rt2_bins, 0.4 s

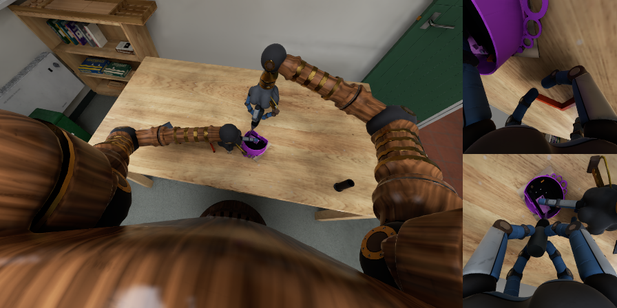R 615 -27 220, 0 2 -100, 28 96 2, 32, tips 0 -27 177, 25 0 176, 0 25 176, -27 0 177. L 552 107 36, 42 8 -91, -89 -16 -42, 16, tips 0 18 163, 153 0 151, 0 -18 163, -146 0 157. Base. Camera 97 12 828, 42 8 -90, 18 -98 0

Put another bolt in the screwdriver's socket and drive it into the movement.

0 124 133 129 126 128 128 231 128 124 130 133 128 131 128 133 130 123 128 130 128 128 128 128 128 128 234 128 128 128 128 128 128 128 128 128 128 128 128 128 128 128
